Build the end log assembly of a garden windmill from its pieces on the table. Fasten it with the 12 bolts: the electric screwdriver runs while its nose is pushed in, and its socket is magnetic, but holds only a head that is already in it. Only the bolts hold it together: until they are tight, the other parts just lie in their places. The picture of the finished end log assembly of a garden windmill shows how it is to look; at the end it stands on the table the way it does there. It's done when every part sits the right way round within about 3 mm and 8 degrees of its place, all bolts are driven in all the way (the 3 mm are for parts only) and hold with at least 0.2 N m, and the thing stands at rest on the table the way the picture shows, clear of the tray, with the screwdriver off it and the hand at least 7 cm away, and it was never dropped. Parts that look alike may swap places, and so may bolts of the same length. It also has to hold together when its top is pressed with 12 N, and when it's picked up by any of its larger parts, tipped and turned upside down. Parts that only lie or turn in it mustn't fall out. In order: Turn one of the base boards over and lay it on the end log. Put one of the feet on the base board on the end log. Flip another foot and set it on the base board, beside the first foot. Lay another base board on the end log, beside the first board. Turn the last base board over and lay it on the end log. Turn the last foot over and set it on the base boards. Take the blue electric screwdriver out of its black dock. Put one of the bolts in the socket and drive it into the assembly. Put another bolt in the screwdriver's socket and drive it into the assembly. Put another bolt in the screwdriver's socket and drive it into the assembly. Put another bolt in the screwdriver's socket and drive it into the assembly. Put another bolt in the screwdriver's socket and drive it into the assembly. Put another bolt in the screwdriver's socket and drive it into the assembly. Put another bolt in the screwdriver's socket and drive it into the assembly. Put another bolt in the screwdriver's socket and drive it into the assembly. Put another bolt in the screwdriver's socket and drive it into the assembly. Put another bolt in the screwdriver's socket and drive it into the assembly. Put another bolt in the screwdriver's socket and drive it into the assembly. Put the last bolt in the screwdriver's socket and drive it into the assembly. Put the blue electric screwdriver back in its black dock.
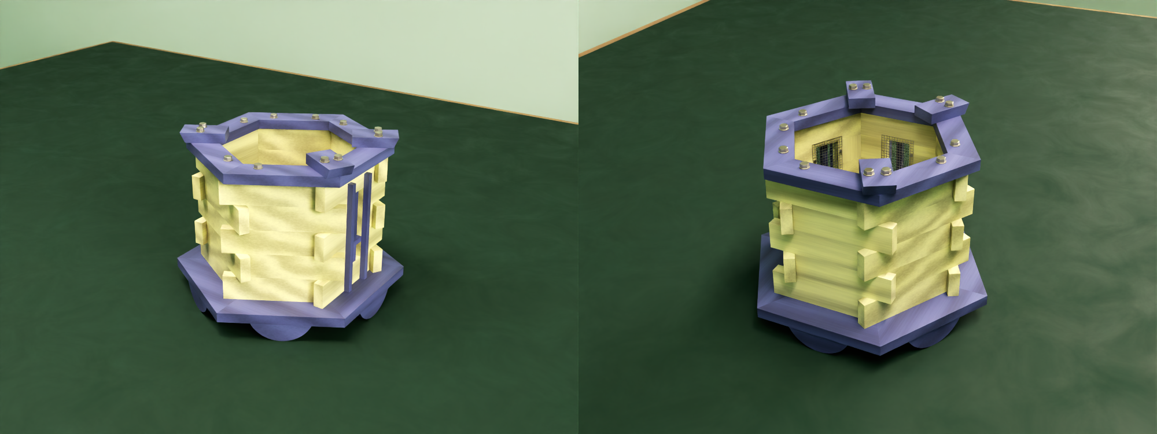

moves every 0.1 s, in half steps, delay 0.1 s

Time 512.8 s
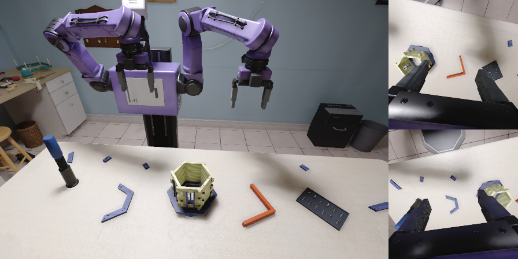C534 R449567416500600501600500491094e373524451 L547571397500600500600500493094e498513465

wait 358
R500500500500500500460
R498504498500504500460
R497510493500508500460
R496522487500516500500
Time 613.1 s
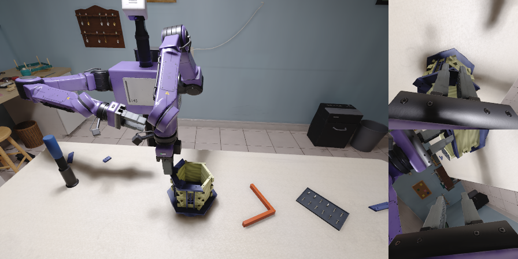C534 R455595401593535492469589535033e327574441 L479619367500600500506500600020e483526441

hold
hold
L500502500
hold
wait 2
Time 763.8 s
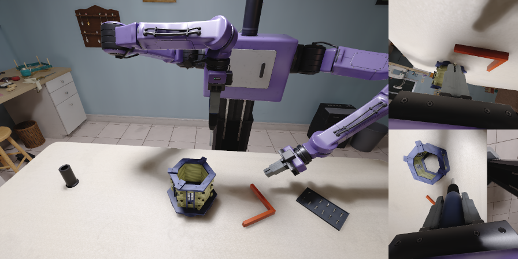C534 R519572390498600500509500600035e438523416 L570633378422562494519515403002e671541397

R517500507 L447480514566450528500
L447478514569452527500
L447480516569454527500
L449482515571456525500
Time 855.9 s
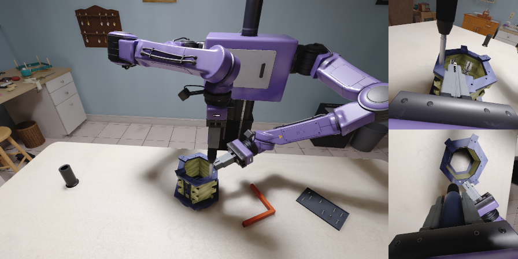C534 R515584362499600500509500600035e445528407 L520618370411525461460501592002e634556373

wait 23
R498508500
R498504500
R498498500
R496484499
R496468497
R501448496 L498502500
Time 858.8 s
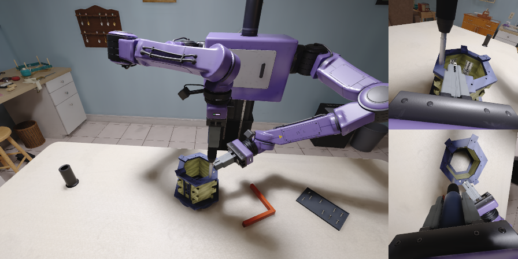C534 R515583362499600500508500600035e445528407 L520618370411525461460501592002e634556373

R507430495 L498498498
R524428489 L501486494502498498500
R541434480 L506472489500496500500
R561454473 L517462470500490502500
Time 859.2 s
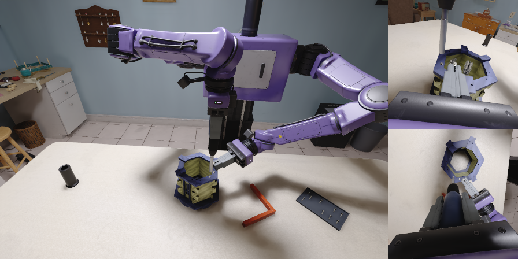C534 R516574361499600501509499600035e447523407 L520617370412526461460500592002e634556373

R574476467 L530462452497484506500
R572500466 L541478431497478508500
R561516469 L546500422495474509500
R540522476 L546524426495476507500
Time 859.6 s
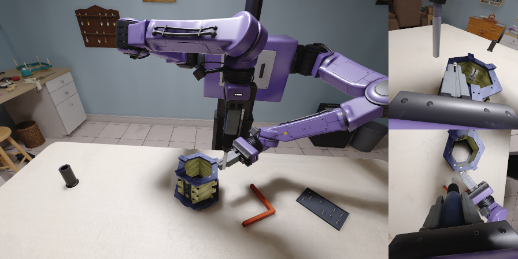C534 R527569356499600501508499600035e457519401 L524611364414524454453500588002e638552374

R522520485 L539538441495478505500
R509510493 L528536462497484504500
L517528478
hold
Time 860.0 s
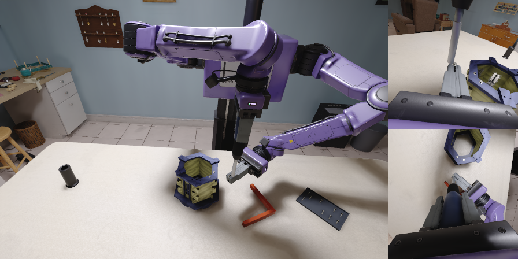C534 R532572353499600501509499600035e462521398 L531616353420519443442500582002e641557376

hold
hold
L500500500
hold
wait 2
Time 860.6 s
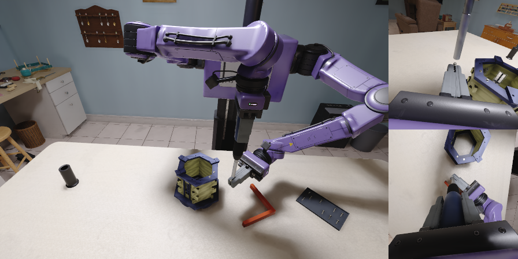C534 R532572353499600501508499600035e462521398 L532618352421519442441500581002e641558376

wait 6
R498502500
R494508499
R492516497
R492520497
R494520497
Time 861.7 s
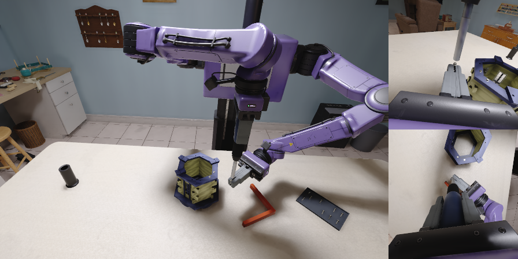C534 R532573352499600501508499600035e462522398 L532618352421519442441500581002e641558376

R498518500
R500514500
R500516502 L500496502498500502500
R500516502 L498494500495500505500
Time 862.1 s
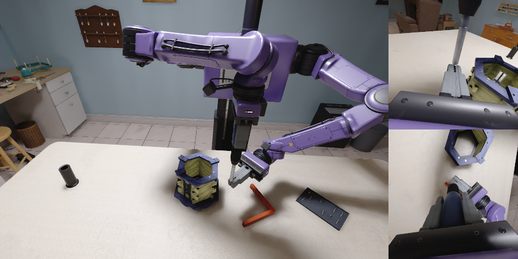C534 R531576352499600501508499600035e461523398 L532619352421520442441500581002e641558376

L498494500490500511500
L496494497487500516505
L496494497485498520490
R502502502 L498494500487498518500
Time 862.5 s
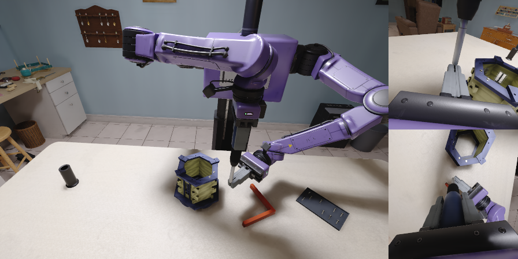C534 R531578352499600500508500600034e461524398 L531619352420515442441501581001e641560376

R502498502 L498494500
R502496502 L500494500497500506505
hold
hold
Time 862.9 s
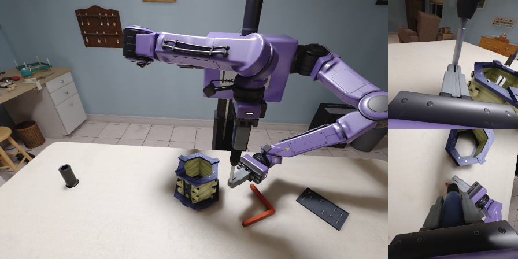C534 R531577352499600500508500600034e461523398 L531618351420506440440500580002e640564377

L500498502500500500505
hold
R502502502
hold
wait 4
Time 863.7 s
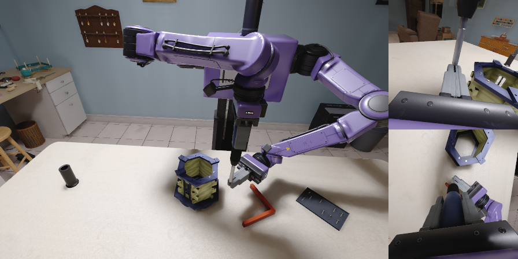C534 R531577352498600500508500600034e461523397 L531618352420506441441500580002e640564377

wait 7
L500498500498500502514
R502500502 L500498500498500502509
R502498502
L500502502
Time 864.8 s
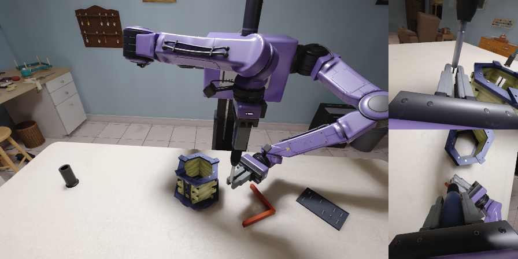C534 R531577352499600501508499600034e461524397 L531618351420505441441500580011e640564377

R502490502 L501502504
R502482502 L507500507
R497472504 L516500513502500498500
R487458504 L534504517505500493500
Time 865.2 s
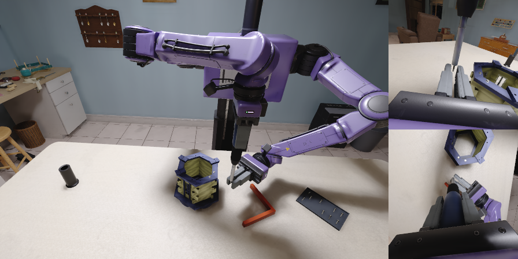C534 R532576352499600501509499600034e461523397 L532618352420505441441500580011e640564377

R471450508 L553510522510500485500
R451452515 L575522528518500472500
R432462520 L593534530526500461500
R422484522 L607546528534500449500
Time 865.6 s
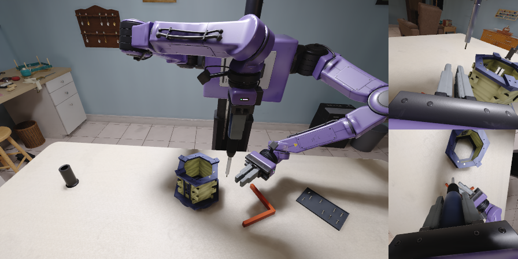C534 R527569353499600501508500600034e459520400 L541620356421517441440501580011e647560379

R420506522 L617552526539502441500
R426528519 L624552523544502438500
R435540516 L630552522544502438497
R452542513 L634556526546500438505
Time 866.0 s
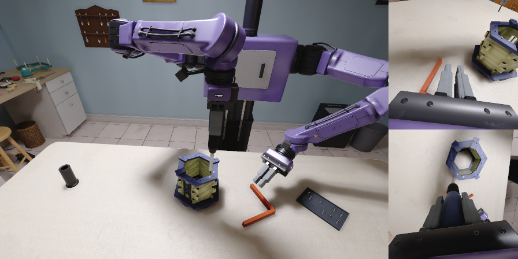C534 R514570357499600500508500600034e449520407 L560628360432553450442502581010e657545383

R469536507 L637558529546500436500e447360490
R485526504 L639556529546502434500
R494518501 L642552526544502434500
L642548524544502434500
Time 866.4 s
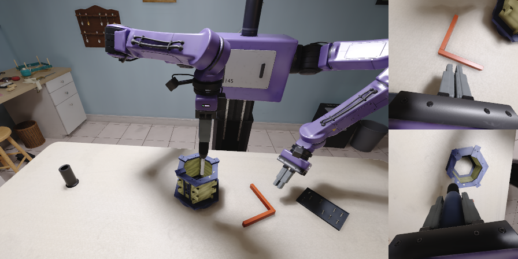C534 R508576358499600501508499600034e443524410 L581637365455583468443501583006e653524383

L638546525544500436500
L630540522542500438500
L618534520539500443500
L603526514534502451500
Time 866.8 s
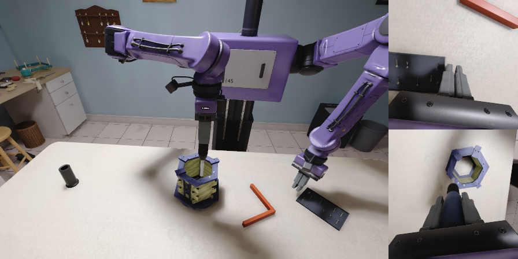C534 R508577358499600501508499600034e443524410 L603644369487599491444500583006e628509379

L583518511526502460500
L560512507519502470500
L540506504511500479500
hold
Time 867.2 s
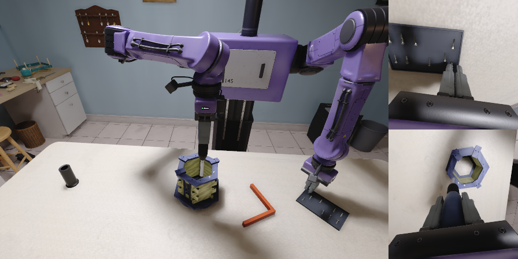C534 R508577358499600501508499600034e443524410 L616647371508599506445499583006e605510378

R500498502 L508500501503500494500
hold
hold
hold
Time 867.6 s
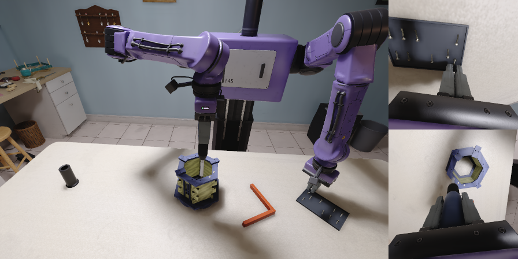C534 R508577358499600501508499600034e443524410 L618648371512599508445500583006e600512378

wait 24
R500498500 L502504502
R500502500 L502508502
R498506500 L502514500
R498510502 L502518500
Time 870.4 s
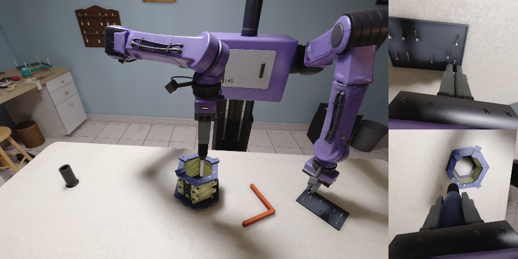C534 R508577358499600501508499600034e443524410 L618648371512599508445500583006e600512378

R498510502 L500520498
R500508502 L500518500
R500506502 L500512498
R500506502 L500506498
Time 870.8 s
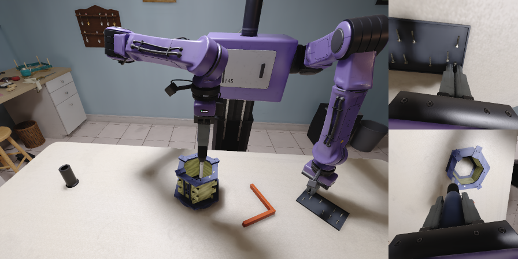C534 R508579358499600501508499600034e443525410 L618651371512599508445500583006e600515376

hold
hold
R500504498
hold
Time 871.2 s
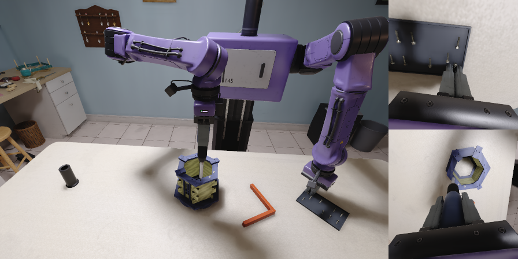C534 R508580358499600500508500600034e442525410 L618652371512599508445500583006e600516376

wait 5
R500502500
R500498500
R498494500
R498494500
hold
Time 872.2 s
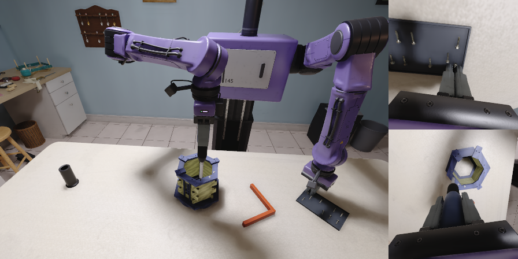C534 R508580358499600501508499600034e443525410 L618652371512599508445500583006e600516376

R502498500
R502502498
R502504498
R502506498
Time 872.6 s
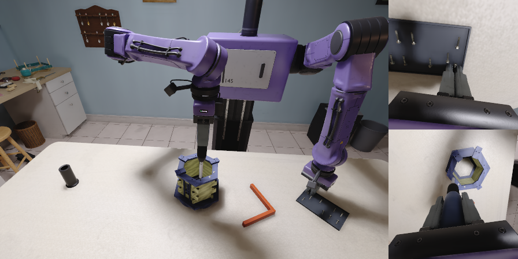C534 R507579358499600501508499600034e443525410 L618652371512599508445500583006e600516376

hold
R500502500
hold
hold
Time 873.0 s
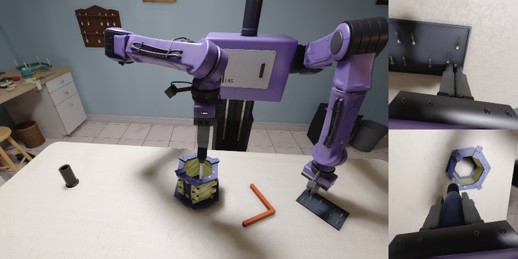C534 R508581358499600501508499600034e443526410 L618652371512599508445500583006e600516376

hold
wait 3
L502504500500500500497
hold
R502500498 L502504498
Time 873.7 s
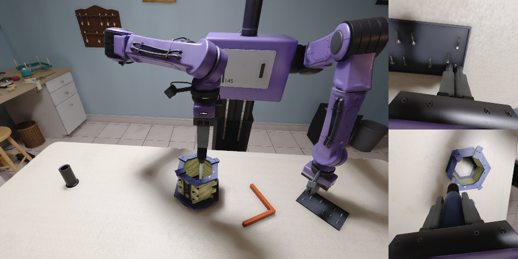C534 R507581358499600501508499600034e443526410 L618652371512599509445499583002e600516376

R502504498
R502508498
R500510498
R500510500
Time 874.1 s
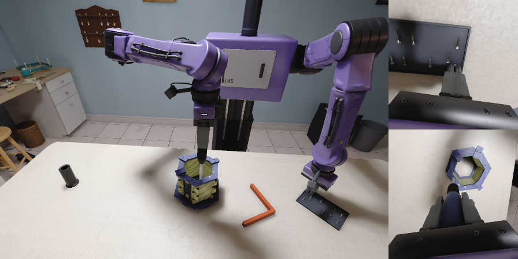C534 R507581358499600501508499600034e443526410 L618652371512599508445499583002e600516376

R502508500
R502510500
L502500498
R500510500 L502496498
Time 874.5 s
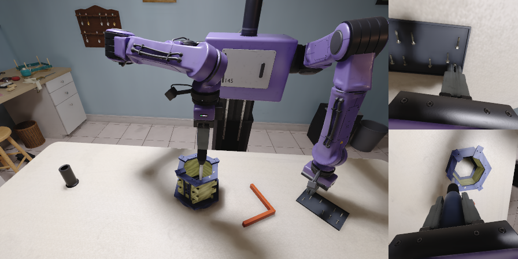C534 R508582358499600501509499600034e443526410 L618652371512599508445500583002e600516376

L502488500
L502478502
L500474502
L500476498
